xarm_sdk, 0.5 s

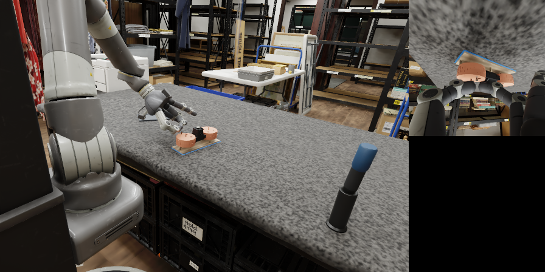R 484 81 70, 25 -68 -69, 94 34 0, 4, tips 0 -15 157, 30 121 160, 0 13 160, -30 125 157. Base. Camera -186 -488 427, 76 52 -40, 59 -81 7
arm.set_servo_cartesian([483.9, 81.4, 69.7, -179.9, 46.7, 110.1])
arm.set_gripper_position(24)
arm.move_thumb(0.0, -14.6, 157.3)
arm.move_index(30.3, 121.4, 160.0)
arm.move_middle(0.0, 13.1, 159.8)
arm.move_ring(-30.3, 124.6, 156.7)
base.move(0.0, 0.0, 0.0)

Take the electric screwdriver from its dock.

arm.set_servo_cartesian([483.6, 83.7, 83.4, -180.2, 37.4, 109.9])
arm.move_thumb(0.0, -15.3, 157.5)
arm.move_index(30.3, 123.8, 157.5)
arm.move_middle(0.0, 13.2, 159.7)
arm.move_ring(-30.3, 124.7, 156.6)
base.move(0.1, 0.0, 0.0)
